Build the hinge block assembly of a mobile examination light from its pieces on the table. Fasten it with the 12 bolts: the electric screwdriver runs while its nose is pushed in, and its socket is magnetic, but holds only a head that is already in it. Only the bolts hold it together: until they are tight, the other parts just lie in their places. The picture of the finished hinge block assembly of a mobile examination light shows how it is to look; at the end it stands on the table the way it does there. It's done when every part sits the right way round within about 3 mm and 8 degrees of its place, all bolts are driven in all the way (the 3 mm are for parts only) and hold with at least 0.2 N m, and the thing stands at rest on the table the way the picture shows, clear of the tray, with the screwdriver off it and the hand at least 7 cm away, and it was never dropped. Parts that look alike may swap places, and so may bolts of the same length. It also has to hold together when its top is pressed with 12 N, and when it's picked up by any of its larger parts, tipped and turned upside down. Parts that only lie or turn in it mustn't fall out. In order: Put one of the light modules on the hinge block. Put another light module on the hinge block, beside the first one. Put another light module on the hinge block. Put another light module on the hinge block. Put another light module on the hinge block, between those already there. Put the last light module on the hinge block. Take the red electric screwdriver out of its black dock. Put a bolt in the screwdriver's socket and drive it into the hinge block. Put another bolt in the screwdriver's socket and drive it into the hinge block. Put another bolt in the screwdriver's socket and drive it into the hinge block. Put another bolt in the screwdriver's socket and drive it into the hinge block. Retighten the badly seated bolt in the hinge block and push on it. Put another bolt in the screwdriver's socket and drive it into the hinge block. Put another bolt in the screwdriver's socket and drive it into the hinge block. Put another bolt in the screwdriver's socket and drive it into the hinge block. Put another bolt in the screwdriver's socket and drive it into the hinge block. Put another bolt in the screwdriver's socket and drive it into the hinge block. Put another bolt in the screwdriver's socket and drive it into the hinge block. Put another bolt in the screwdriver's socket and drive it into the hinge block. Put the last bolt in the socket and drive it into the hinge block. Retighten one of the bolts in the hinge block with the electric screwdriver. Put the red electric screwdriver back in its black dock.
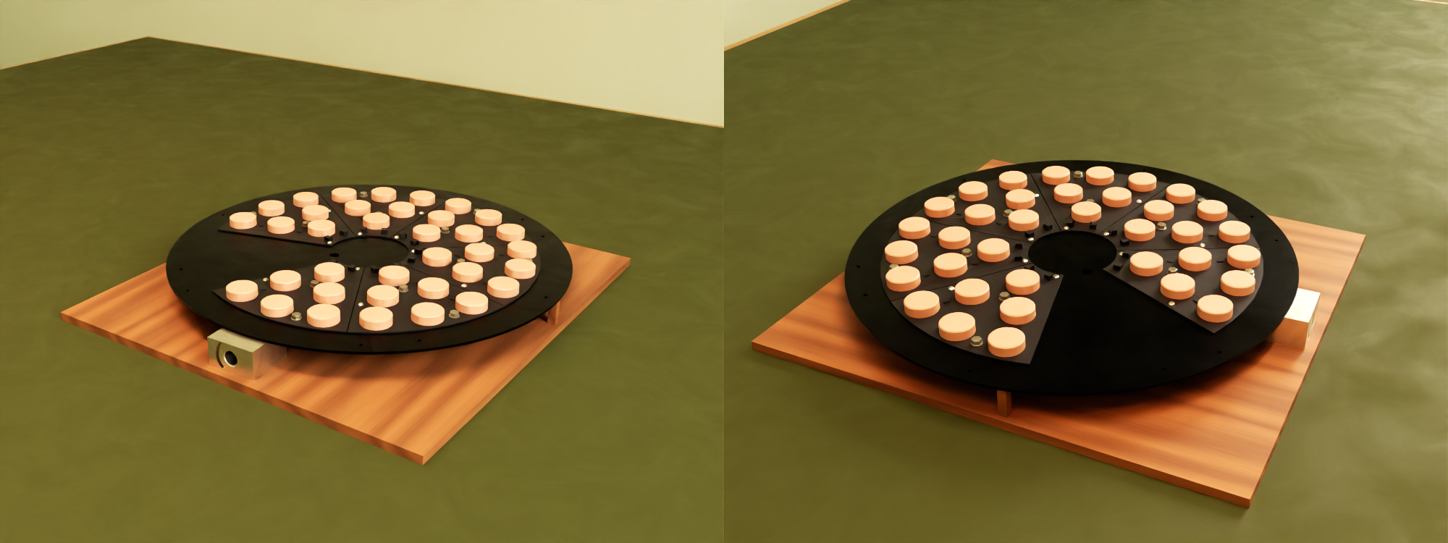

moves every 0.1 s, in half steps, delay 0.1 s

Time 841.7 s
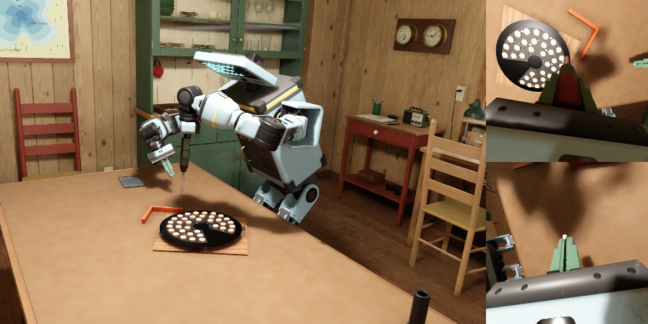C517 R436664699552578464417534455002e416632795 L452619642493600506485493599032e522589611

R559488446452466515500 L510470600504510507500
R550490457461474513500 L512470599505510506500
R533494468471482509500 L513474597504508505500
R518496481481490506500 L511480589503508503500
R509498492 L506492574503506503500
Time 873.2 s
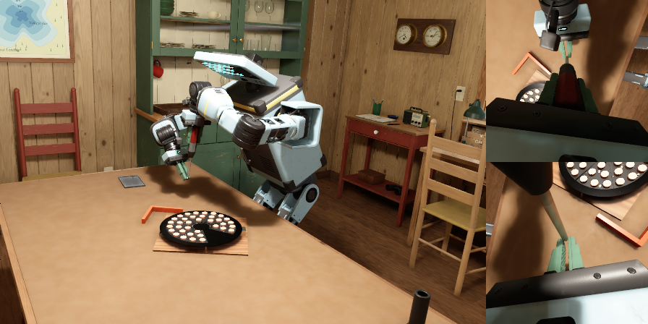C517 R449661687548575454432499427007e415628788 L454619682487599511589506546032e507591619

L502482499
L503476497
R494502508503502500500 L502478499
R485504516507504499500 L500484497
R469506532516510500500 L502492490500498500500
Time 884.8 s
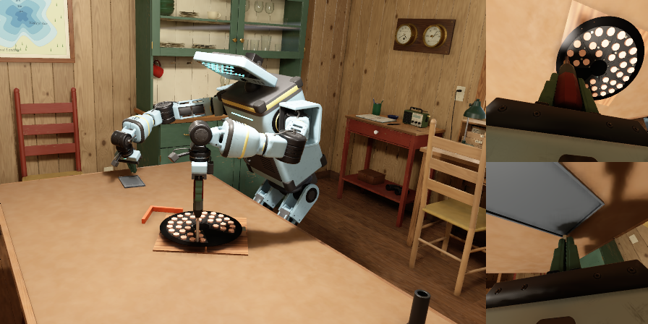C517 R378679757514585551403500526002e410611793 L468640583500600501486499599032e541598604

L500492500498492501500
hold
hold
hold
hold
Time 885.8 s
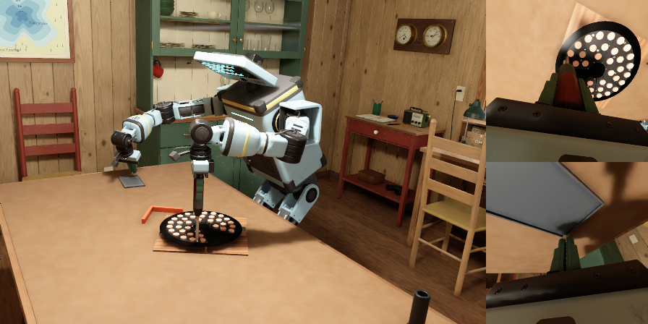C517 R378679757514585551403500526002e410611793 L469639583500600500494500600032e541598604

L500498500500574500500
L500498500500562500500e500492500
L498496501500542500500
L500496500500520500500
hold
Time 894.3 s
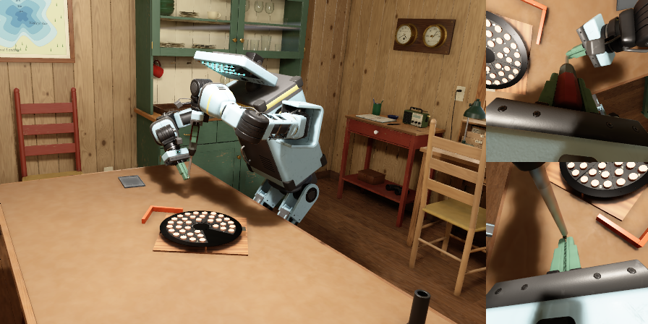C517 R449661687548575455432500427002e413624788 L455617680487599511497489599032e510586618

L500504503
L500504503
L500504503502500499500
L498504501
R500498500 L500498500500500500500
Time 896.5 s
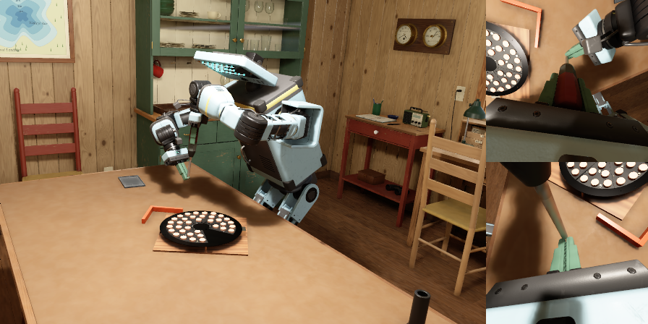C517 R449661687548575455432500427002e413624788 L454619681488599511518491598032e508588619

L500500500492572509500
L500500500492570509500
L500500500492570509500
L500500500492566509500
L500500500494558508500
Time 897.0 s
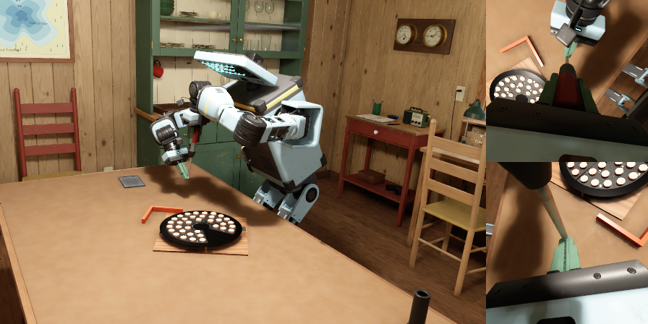C517 R449661687548575455432500427001e413624788 L455619681488599511576502566032e508590619

L500500500495538507500
L498500501498516504500
hold
hold
hold
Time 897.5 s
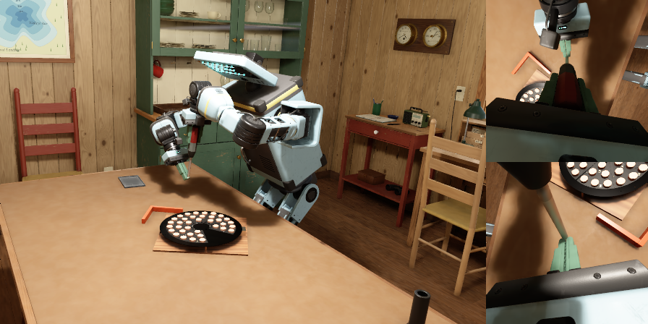C517 R449661687548575455432500427001e413624788 L455619681488599511589505546032e508591619

L500500500
hold
hold
hold
hold
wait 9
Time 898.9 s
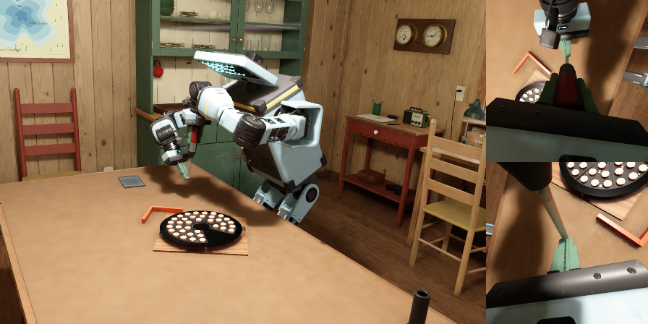C517 R449661687548575455432500427001e413624788 L455619681488599512588506546032e508591619

hold
R500500500500500500514
R500502500500500500508
hold
L500494500
L502490499
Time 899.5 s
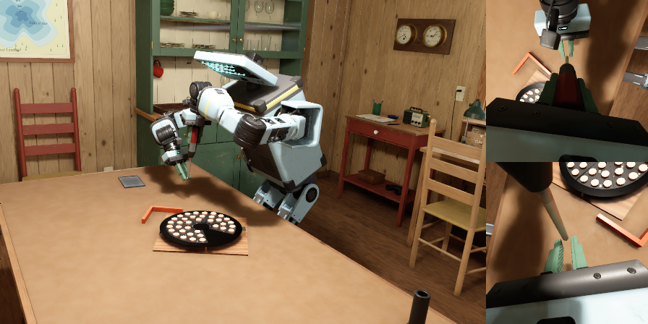C517 R449661687548575455432500427014e413624788 L454619681487598512588506546032e508591619

L502484499
L503478497
R497498508501500502500 L503478497
R490496519504502502506 L503482497
R479492537510506505500 L506490495500498500500
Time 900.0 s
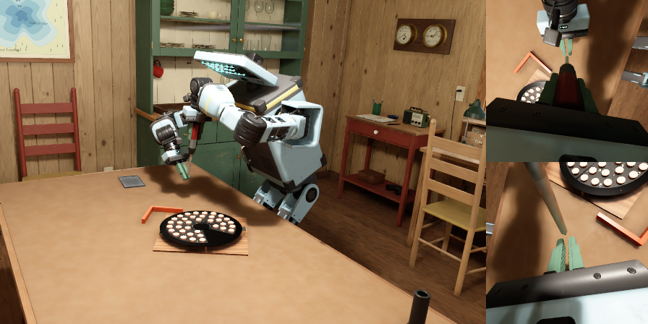C517 R448661689548576455431500427014e413624790 L455615681487598512588506546032e508588619

R468490557515508508506 L509500486500494497500
R457486575520510511500 L520508472499488496500e527500482
R447482586523512512506 L533514455499482493500
R444482591525512513500 L542520439499476493500
R444484594526514515506 L550526427498470491500
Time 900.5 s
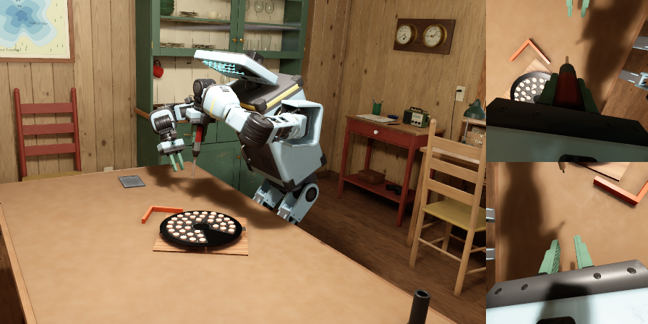C517 R436657709535587467424506436026e412614805 L462618671490599510581503558032e517590613

R444482594524514516500 L554524421496468490500e578494461
R442482595523514514506e507464563 L554526421496466490500e585484466
R444482597523514514500 L555524423495466491500
R442478595523514517506 L552522423493468492500
R444484597523516517500 L550532430495472491500
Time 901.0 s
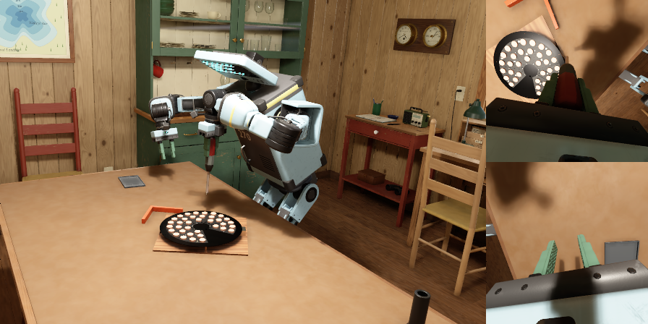C517 R420652736518597483415507449044e414605822 L477626649497600503559499581032e539591604

R442480595521516518505 L541532440495476494500
R447480589519514518500 L528534459496482495500
R453484580517514517500 L517532474497488497500
R465488563513510512500 L508526488
R476492542509506508500 L503518495
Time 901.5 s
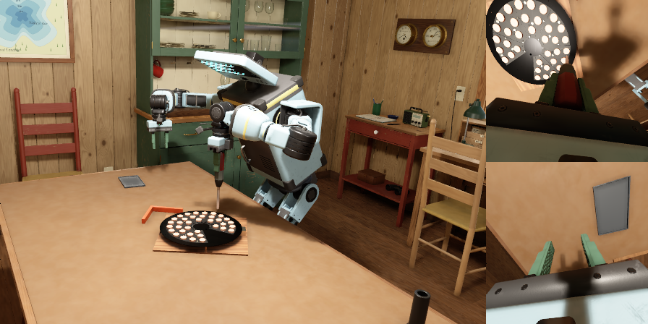C517 R408647758502600498408501461049e420600835 L484635639500600500546500589032e550595602

R487496522 L502508499
R495498507501502502504
R498500501
hold
hold
hold
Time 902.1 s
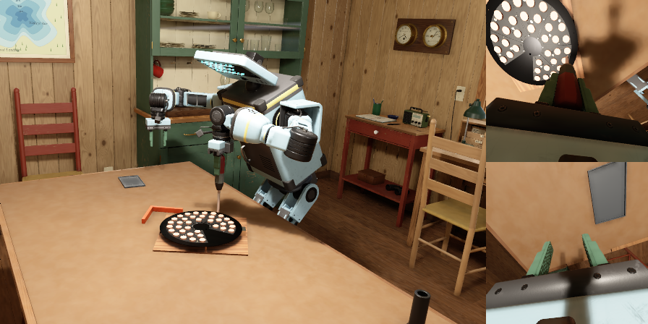C517 R406647761500600500407500463053e421599837 L484636638500600500547500588032e550595602

hold
hold
R500500500500500500503
hold
R500500500500500500496
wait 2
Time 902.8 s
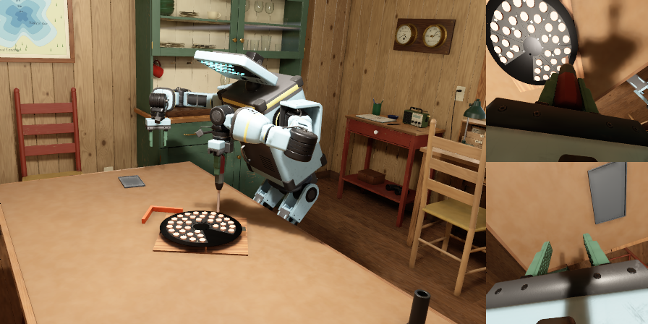C517 R406647761500600500407500463056e421599837 L484636638500600500547500588032e550595602

hold
R500500500500500500504
hold
hold
hold
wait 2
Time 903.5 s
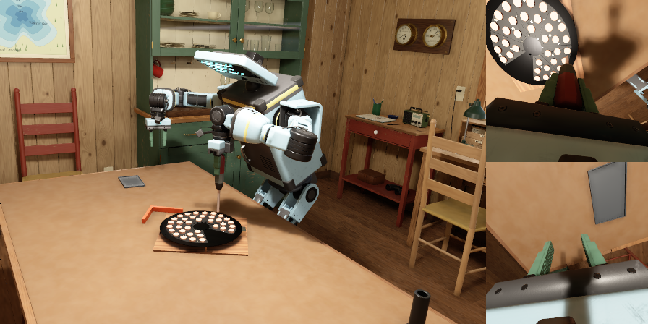C517 R406647761500600500407500463050e421599837 L484636638500600500547500588032e550595602

hold
hold
hold
hold
hold
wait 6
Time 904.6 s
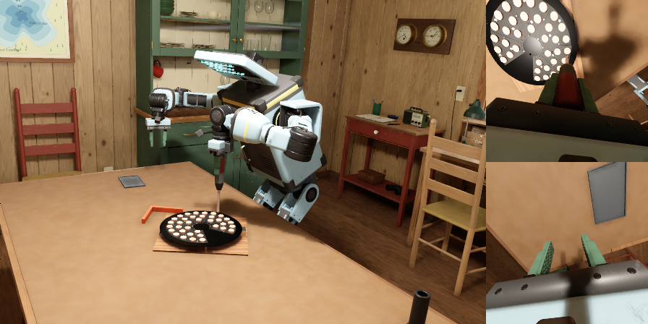C517 R406647761500600500407500463050e421599837 L484636638500600500547500588032e550595602

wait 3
L501498502
L503498503500500503500
L505500506498500504500
L509500508497500505500
L511500509495500507500
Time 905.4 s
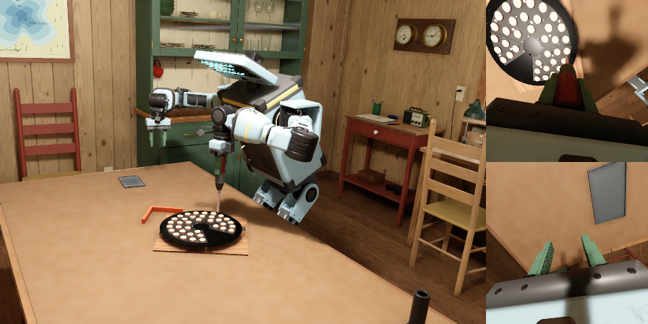C517 R406647761500600500407500463050e421599837 L485636639498600499547502588032e552596602

L511500509494500508500
L509500508495498507500
L508500506498500504500
L505500503498500504500
hold
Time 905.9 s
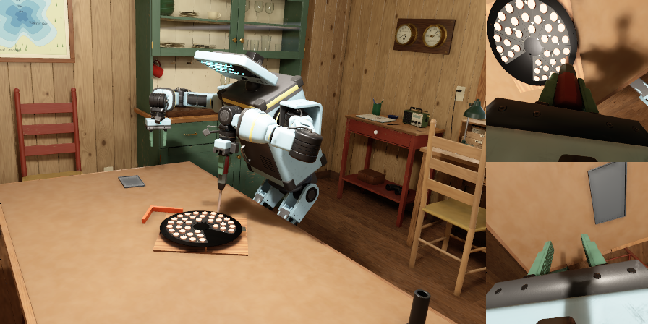C517 R406647761500600500407500463050e421599837 L487637641492600495546508588032e555596602

hold
hold
hold
hold
hold
hold
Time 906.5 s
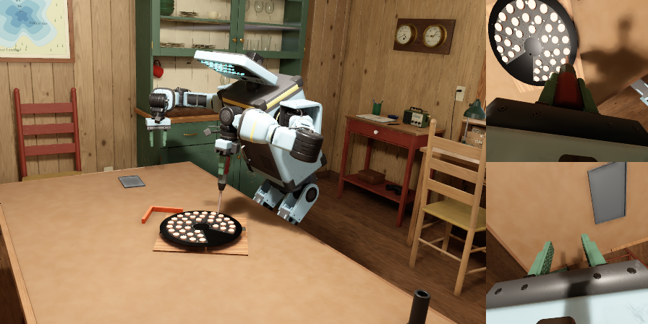C517 R406647761500600500407500463050e421599837 L487637641491599495546509589032e555596602

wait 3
L501500502
L500504500
L500504500e500494500
Re500492500 L500504500
L500502500
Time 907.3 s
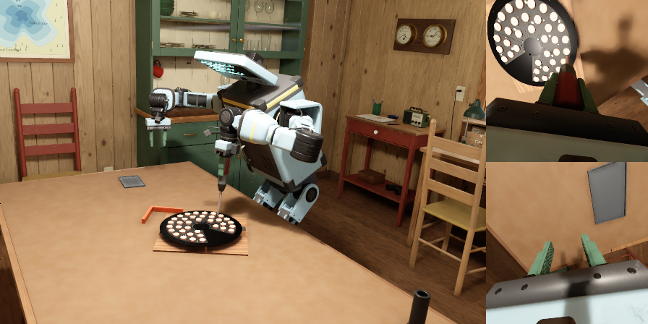C517 R406647761500600500407500463050e421599837 L487638641491599495546509589032e556595602

R500500500e500506500 L500498500
hold
hold
hold
hold
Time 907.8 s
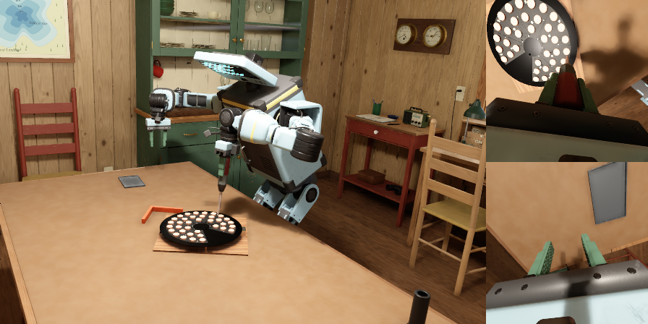C517 R406647761500600500407500463050e421600837 L487638641491599495546509589032e556595602

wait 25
L500498500
L500498497
L502500496
hold
L500502500
L498502501497500500500
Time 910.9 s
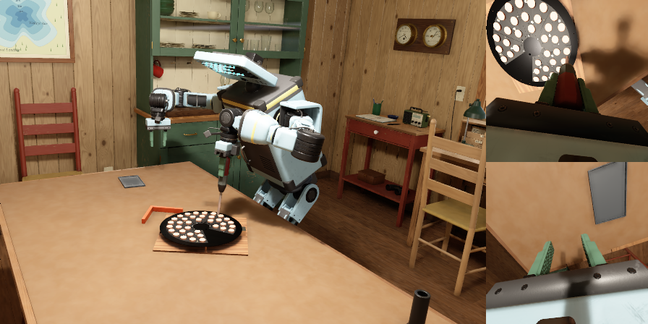C517 R406647761500600500407500463050e421600837 L487639641491599495546508589032e556596602

hold
L498500501
hold
hold
hold
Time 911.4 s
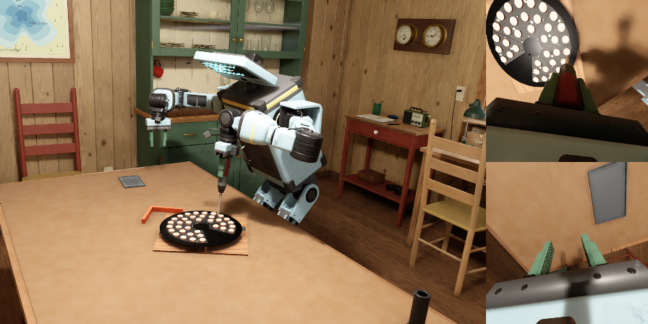C517 R406647761500600500407500463050e421600837 L487640641491599494546509588032e555596602

hold
hold
hold
hold
hold
L500498500
L500500500
L500502500
L500502500
L500498500
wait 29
L500500500
L500502500
hold
L499504498
hold
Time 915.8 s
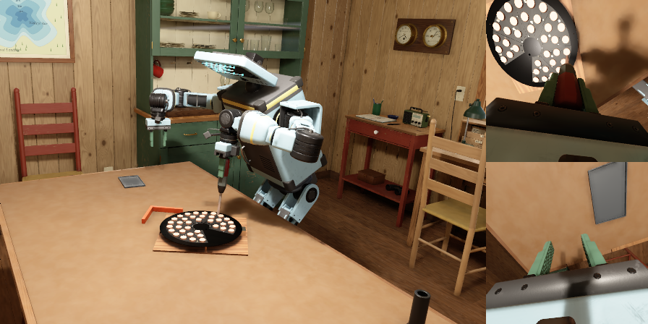C517 R406647761500600500407500463050e421600837 L487640641491599494546509588032e555596602

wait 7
L500504500
L500506500
L499508498
L499508498
L499508498
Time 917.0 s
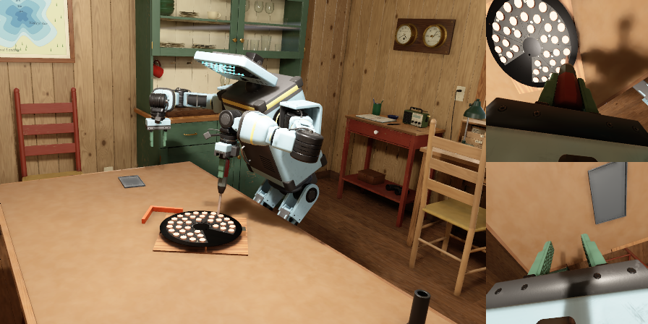C517 R406647761500600500407500463050e421600837 L487640641491599494546509588032e555596602

L499510498
hold
hold
hold
hold
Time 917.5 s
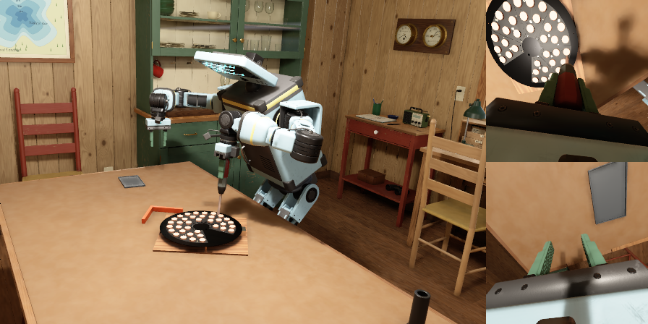C517 R406647761500600500407500463050e421600837 L487641641492599494546509588032e555597602

hold
hold
hold
hold
hold
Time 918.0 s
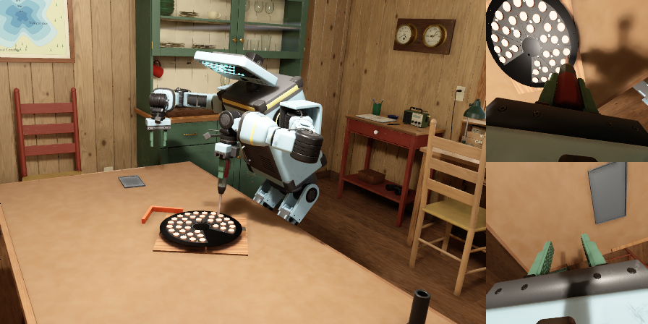C517 R406647761500600500407500463050e421600837 L487641641491599494546509588032e555597602

hold
hold
hold
hold
hold
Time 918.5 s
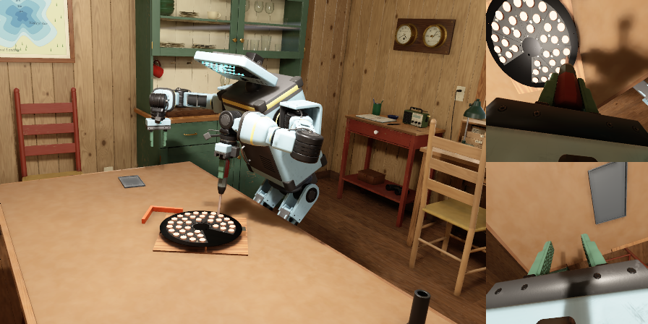C517 R406647761500600500407500463050e421600837 L487641641491599494546509588032e555597602

hold
hold
hold
hold
hold
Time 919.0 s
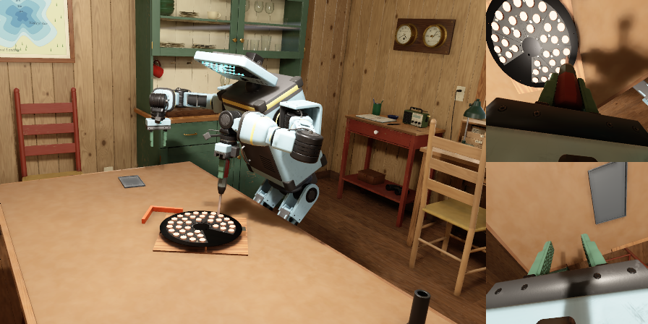C517 R406647761500600500407500463050e421600837 L487641641491599494546509588032e555597602

hold
hold
hold
hold
hold
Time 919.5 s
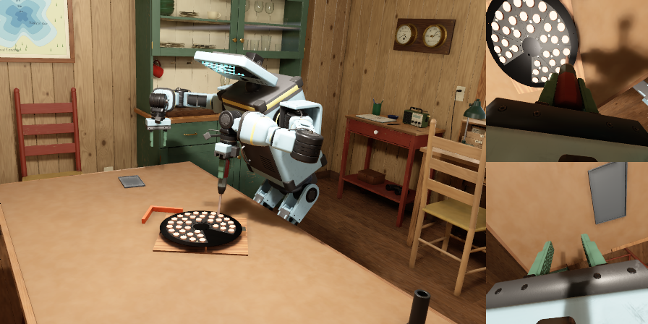C517 R406647761500600500407500463050e421600837 L487641641491599494546509588032e555597602

hold
hold
hold
hold
hold
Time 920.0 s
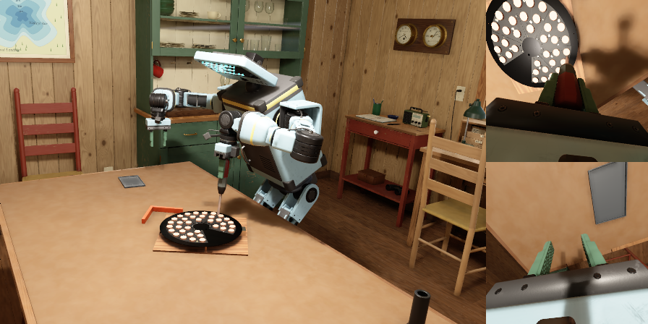C517 R406647761500600500407500463050e421600837 L487641641491599494546509588032e555597602

hold
hold
hold
hold
hold
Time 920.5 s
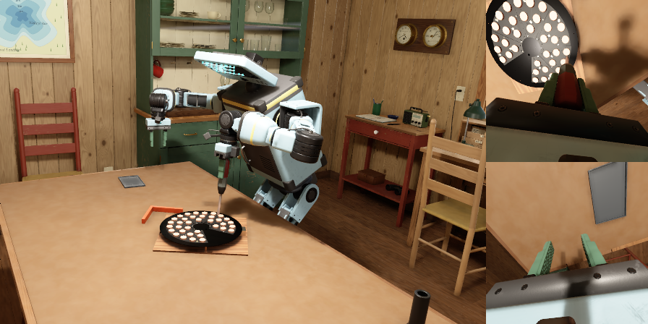C517 R406647761500600500407500463050e421600837 L487641641491599494546509588032e555597602

hold
hold
L500508500
L501508502498500504500
L503508500
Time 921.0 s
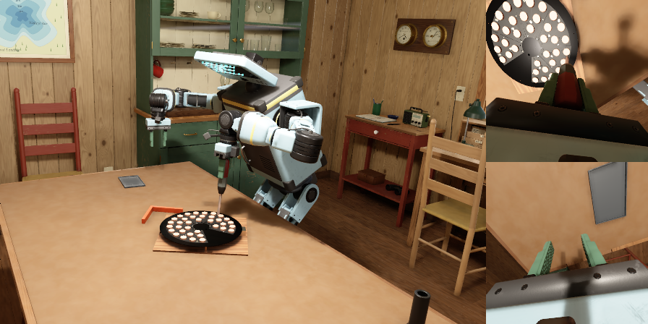C517 R406647761500600500407500463050e421600837 L487641641491599494546510588032e556597602

L503508500498502504500
hold
L501508502497500503500
hold
hold
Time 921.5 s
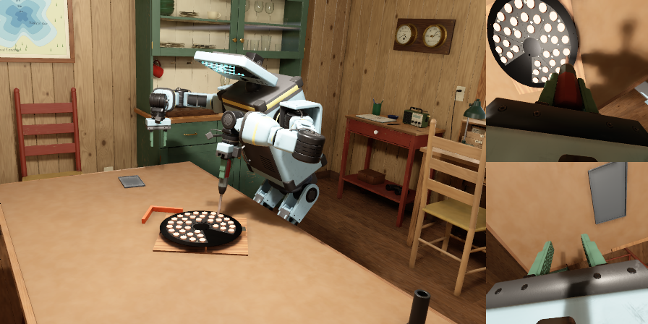C517 R406647761500600500407500463050e421600837 L488641642488599492546512588032e557597602

hold
hold
hold
hold
hold
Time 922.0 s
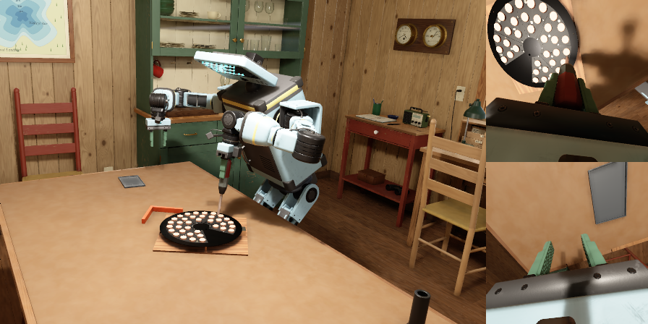C517 R406647761500600500407500463050e421600837 L488641642488599492546512588032e557597602

hold
hold
hold
hold
hold
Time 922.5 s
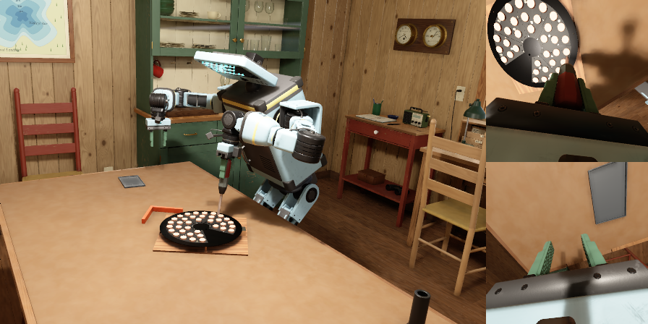C517 R406647761500600500407500463050e421600837 L488641642488599492546512588032e557597602

hold
hold
hold
hold
hold
